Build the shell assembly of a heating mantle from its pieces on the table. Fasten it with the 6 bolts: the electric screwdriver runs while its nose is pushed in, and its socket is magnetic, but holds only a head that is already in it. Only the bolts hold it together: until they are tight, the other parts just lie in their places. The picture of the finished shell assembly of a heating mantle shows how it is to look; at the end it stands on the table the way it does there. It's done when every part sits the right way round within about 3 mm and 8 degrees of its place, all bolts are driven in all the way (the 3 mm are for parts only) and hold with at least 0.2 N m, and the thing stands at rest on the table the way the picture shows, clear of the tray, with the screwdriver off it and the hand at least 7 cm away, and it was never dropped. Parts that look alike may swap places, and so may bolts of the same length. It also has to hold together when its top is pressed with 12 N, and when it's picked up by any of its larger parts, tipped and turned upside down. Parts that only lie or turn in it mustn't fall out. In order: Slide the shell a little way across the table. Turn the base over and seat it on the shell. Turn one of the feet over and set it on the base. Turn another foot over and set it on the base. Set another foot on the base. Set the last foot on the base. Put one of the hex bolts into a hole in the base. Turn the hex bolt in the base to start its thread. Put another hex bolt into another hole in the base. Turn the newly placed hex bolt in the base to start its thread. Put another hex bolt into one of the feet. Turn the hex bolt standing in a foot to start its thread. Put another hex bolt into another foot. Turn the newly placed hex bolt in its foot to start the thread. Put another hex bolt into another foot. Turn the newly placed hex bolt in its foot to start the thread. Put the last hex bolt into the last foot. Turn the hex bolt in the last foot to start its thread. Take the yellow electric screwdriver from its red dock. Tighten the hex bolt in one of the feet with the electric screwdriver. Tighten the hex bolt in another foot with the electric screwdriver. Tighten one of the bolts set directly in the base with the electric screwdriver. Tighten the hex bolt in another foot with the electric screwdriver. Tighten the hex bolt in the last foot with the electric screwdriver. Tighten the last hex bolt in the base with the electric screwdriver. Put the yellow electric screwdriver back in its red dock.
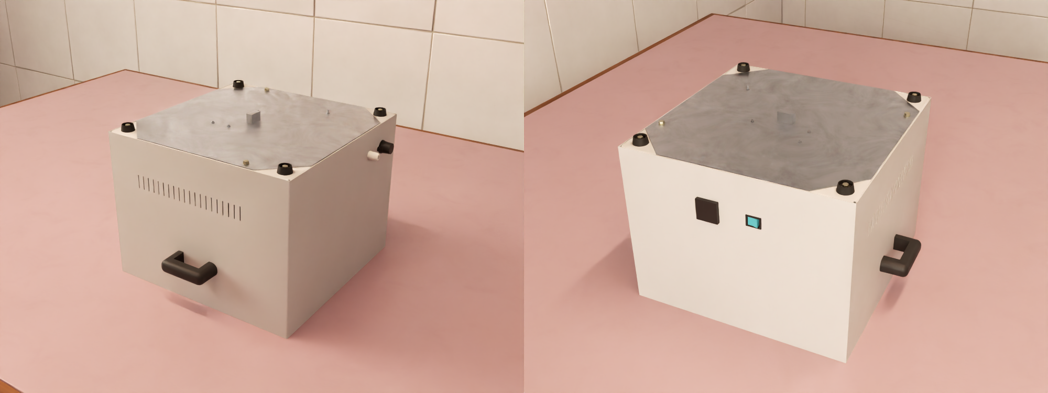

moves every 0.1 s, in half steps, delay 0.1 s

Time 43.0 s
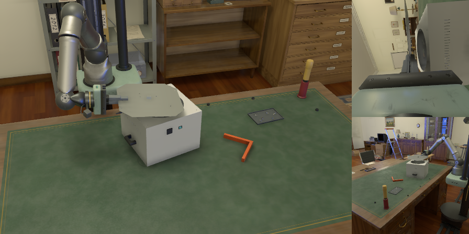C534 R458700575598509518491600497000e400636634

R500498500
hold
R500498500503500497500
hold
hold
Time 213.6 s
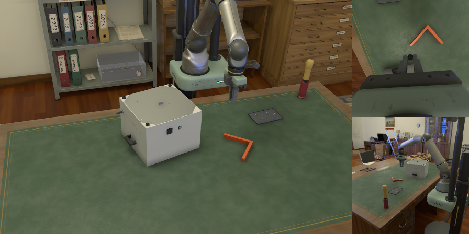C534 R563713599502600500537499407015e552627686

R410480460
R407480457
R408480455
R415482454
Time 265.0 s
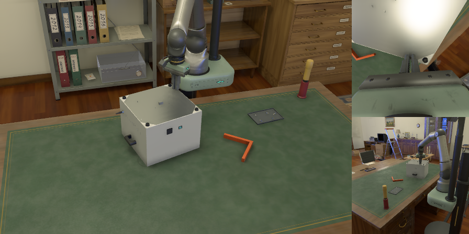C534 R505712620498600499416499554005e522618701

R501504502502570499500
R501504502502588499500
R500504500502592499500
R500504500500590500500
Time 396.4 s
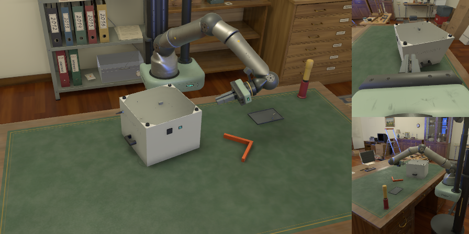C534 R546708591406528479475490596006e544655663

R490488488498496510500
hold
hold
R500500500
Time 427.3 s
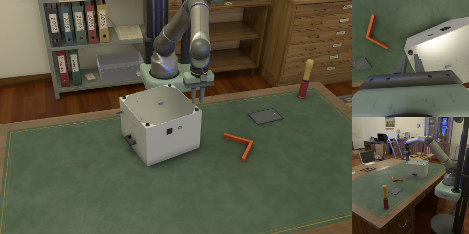C534 R527704582500600499403499474023e525634672

R551492536500472500497
R568500547500462500500
R579512554498456501500
R580524556500454500500
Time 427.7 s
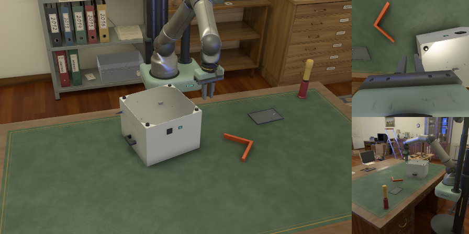C534 R539704590500600498412499453020e526631677

R580534553500454500500
R579540551500454500500
R582542552500454500500
R581542550500456500500
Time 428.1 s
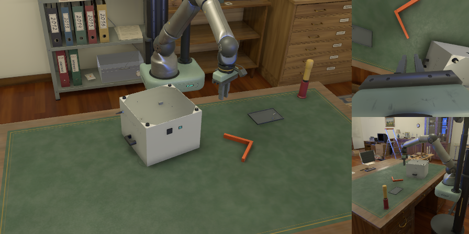C534 R559713603500600498437499422020e530629685

R582544552500456500500
R582544552500456500500
R581546550500456500500
R578548550502456499500
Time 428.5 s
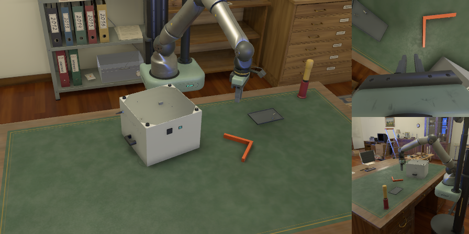C534 R575721613501600498463499407020e535630688

R577548548502456499500
R577546548500456500500
R576548551500456500500
R577548555500456500500
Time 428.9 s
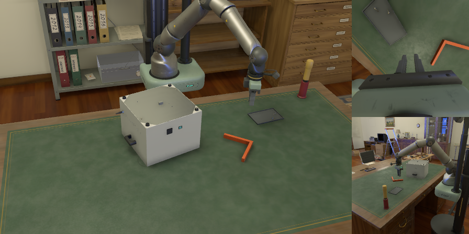C534 R595734625501600499501499400020e544636689

R579546554500456500500
R580546553500454500500
R578546553499454498500
R575546552500456497500
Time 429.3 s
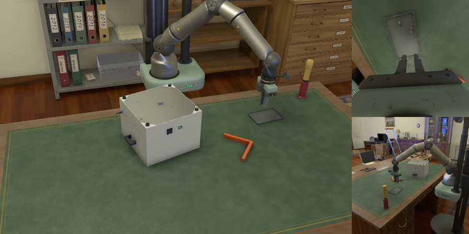C534 R612744637501600499535499406020e553643690

R572542549502458499500
R566538544500462500500
R549528534500472500500
R534518522500482500500
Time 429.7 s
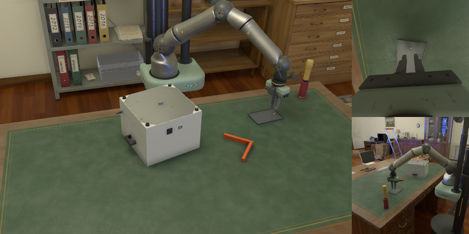C534 R626752646501600500558499419020e559649690

R516508510
R505502503499498498500
hold
hold
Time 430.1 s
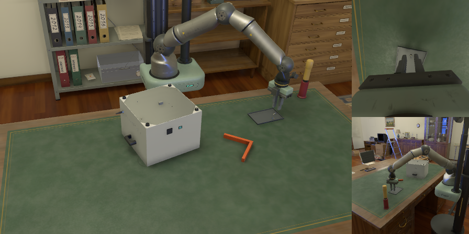C534 R629753648502600500563499422020e561652691

hold
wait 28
R500502500503500497490
R500506500508502494500
R502512499509504490500
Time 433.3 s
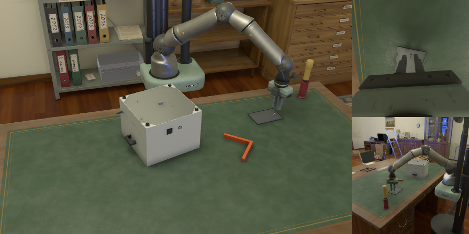C534 R629753648502600500563499422010e561652690

R502514499511506485500
R500514497511506485500
R500514497511504485500
R502514499507504489500
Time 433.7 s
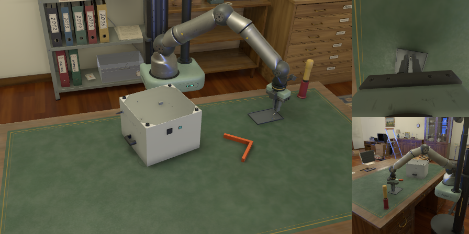C534 R629757647513599509559499420009e557651684

R499516498503502495500
R500514503
R500512500
R500506500
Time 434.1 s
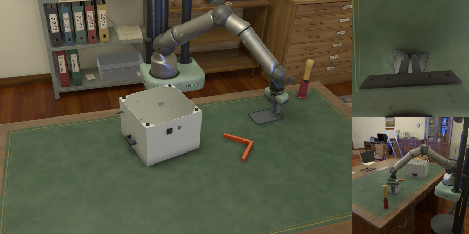C534 R629760647517598511558499419009e557652682

hold
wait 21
R500500500
R500498500
R501498502
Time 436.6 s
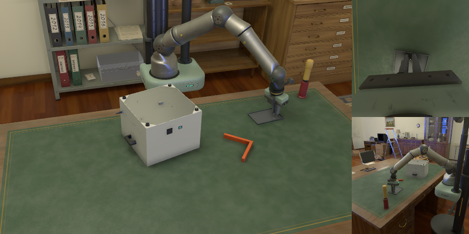C534 R629760647517598511559499419009e557652682

R503500500
R503502500
hold
hold
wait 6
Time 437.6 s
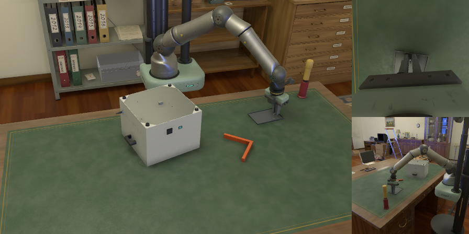C534 R629760647517598511558499419009e557653682

hold
hold
hold
hold
hold
R500502500500500500491
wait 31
R500500500
R498490501
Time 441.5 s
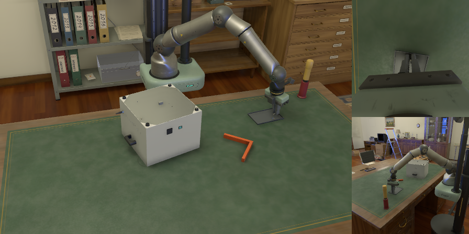C534 R629760647517598511558499419006e557653682

R497478500
R485462494
R469450484502504496500
R449444473503506495500
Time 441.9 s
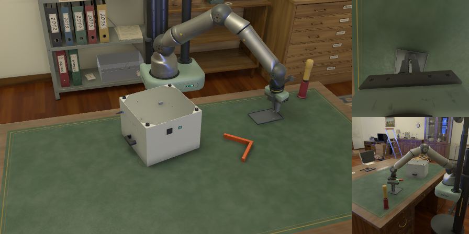C534 R628756647517598511559499419006e555649683

R438444463506506495500
R431446461506506492500
R426448458506508492500
R425450456506508492500
